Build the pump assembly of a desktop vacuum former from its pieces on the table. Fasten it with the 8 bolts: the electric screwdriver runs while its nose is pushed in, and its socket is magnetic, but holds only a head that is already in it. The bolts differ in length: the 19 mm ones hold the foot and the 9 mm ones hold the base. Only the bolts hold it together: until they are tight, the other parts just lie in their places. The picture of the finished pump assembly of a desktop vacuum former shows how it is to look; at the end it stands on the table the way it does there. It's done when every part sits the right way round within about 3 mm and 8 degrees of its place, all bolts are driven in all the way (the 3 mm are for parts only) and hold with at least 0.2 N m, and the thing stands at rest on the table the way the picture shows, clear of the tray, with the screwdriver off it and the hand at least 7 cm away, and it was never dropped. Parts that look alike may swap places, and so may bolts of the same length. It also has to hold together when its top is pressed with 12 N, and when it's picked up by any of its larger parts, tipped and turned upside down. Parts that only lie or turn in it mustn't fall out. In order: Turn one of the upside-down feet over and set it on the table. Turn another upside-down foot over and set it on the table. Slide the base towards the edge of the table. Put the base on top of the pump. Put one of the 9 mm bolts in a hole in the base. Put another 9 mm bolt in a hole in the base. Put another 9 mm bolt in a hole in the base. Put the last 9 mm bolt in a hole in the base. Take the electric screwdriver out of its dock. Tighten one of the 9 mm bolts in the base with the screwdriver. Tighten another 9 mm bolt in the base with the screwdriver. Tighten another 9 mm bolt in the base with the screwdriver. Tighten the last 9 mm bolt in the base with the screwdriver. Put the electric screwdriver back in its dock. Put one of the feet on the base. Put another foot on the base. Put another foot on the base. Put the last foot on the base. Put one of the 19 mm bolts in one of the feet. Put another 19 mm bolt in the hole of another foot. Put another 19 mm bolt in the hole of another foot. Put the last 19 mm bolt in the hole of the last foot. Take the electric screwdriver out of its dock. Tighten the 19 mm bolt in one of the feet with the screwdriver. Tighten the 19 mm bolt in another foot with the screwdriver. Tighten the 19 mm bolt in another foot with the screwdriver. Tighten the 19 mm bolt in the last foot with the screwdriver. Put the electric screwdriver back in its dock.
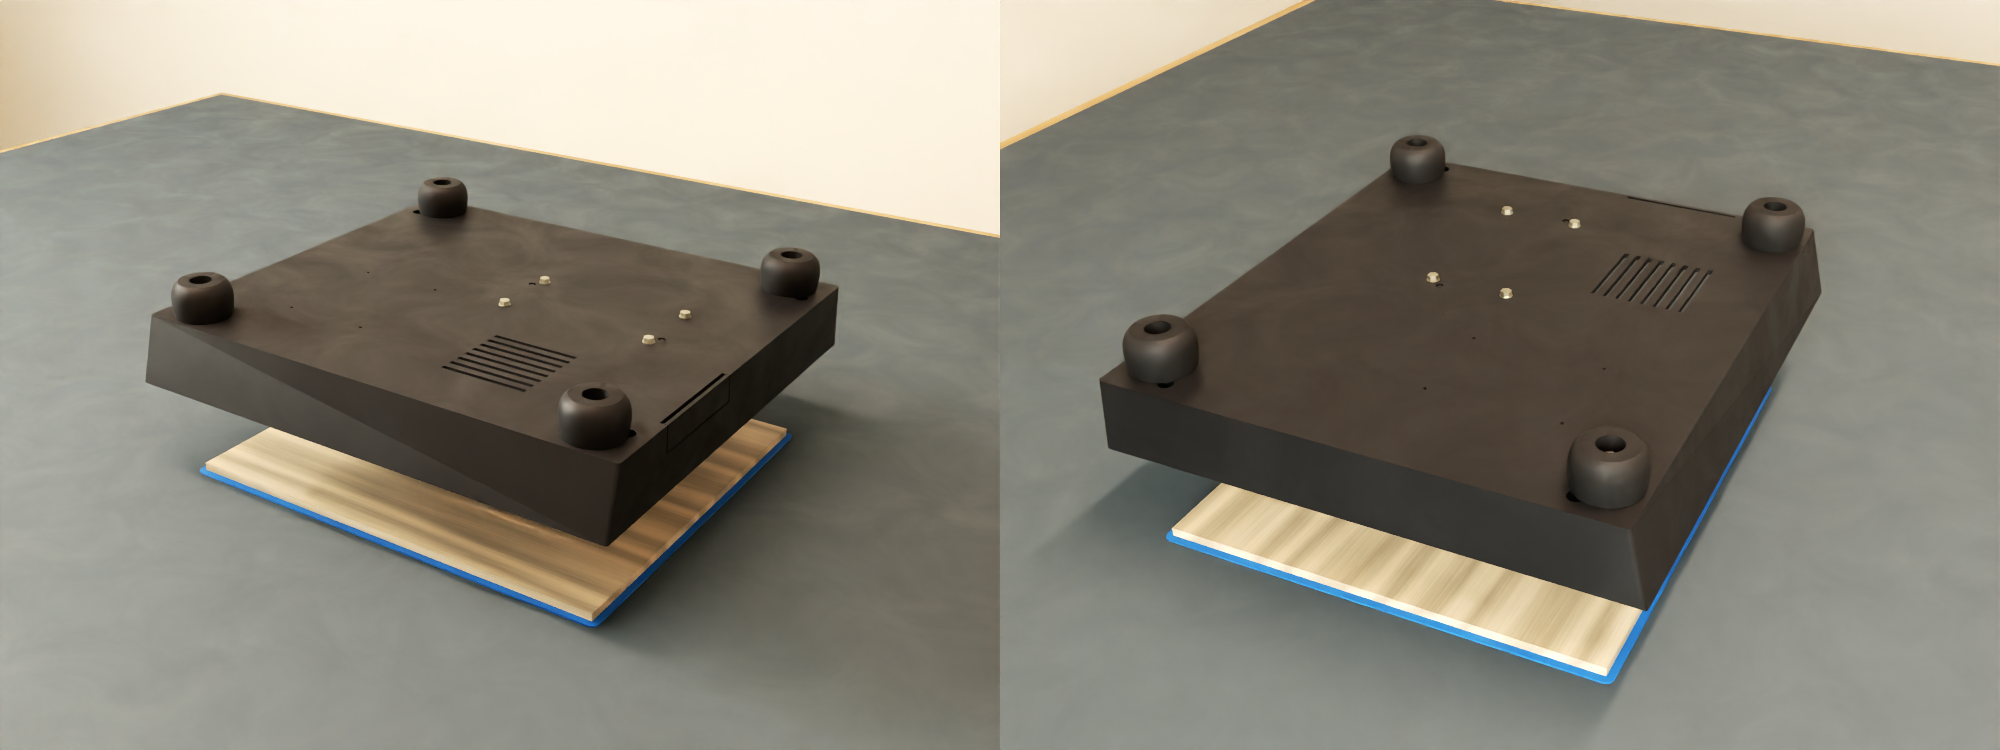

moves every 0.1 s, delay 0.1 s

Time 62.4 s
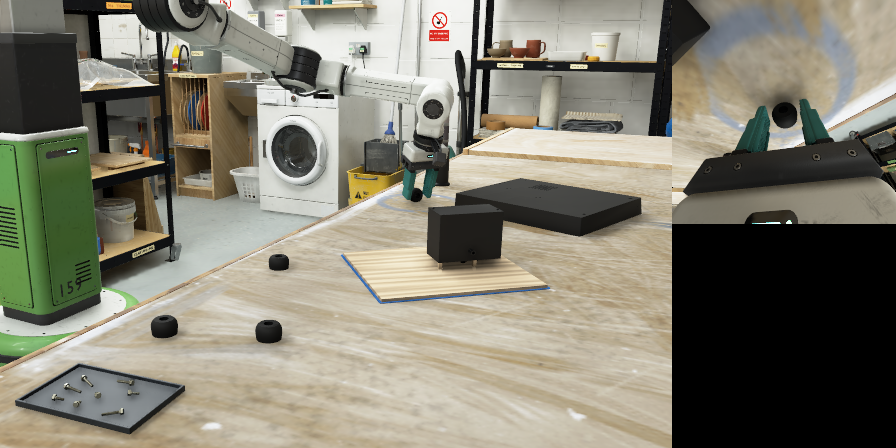C515 R545587653484591538408500461044e480512658

R500500501526500511500
R500500500519501508500
R500501500511501505495
R499501500505500502500
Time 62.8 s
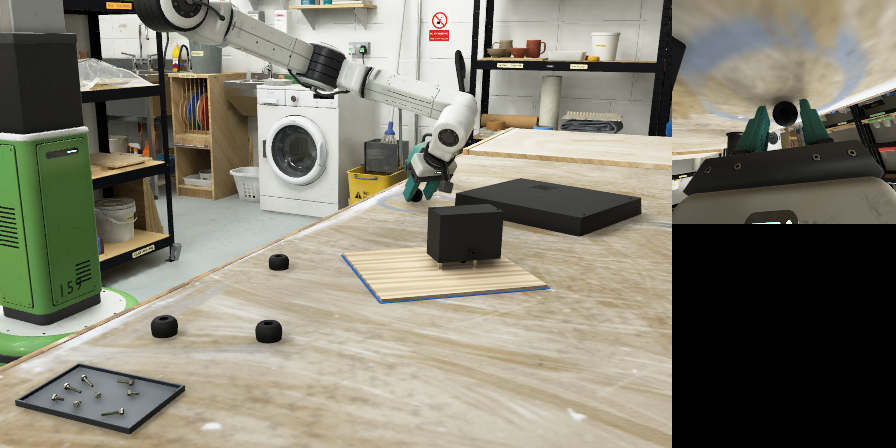C515 R545587653475575561408500461044e489511648

hold
hold
hold
R500500500500500500495
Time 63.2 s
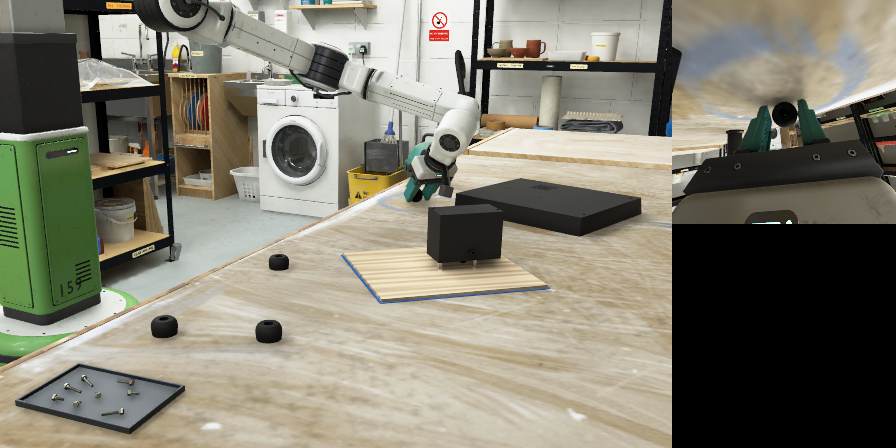C515 R545588653474573563408500461039e490512645

hold
R500499500500500500495
hold
R500499500500500500495
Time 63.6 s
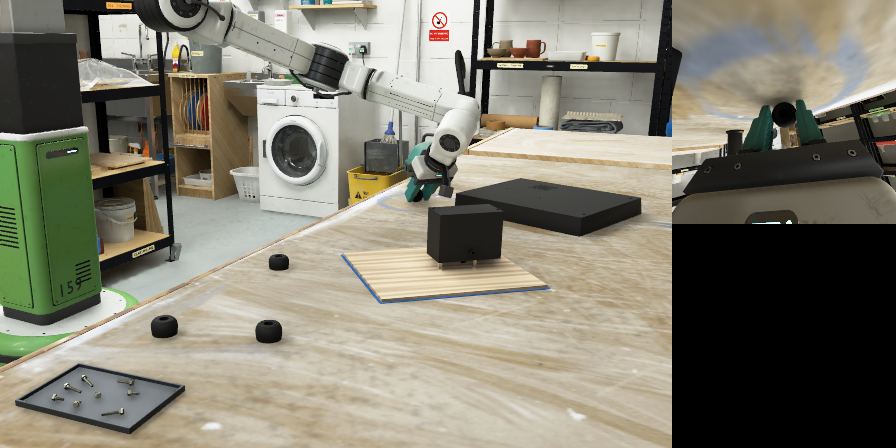C515 R545588653474573563408500461033e490512645

R500500500
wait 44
R500497500
R500492500499500500500e501493504
R500486495497500499500
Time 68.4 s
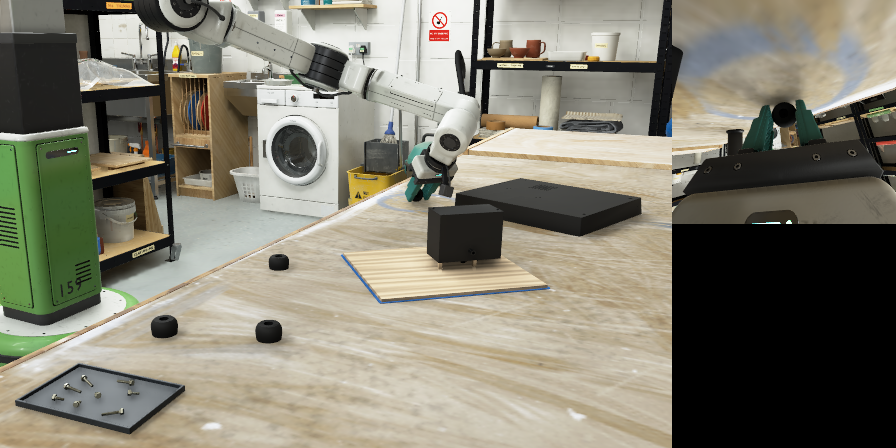C515 R545586653474573563408500461033e491511646

R499481480490499496500
R497479465484500494500
R495480455482502493500
R492483450482506493500e486501515
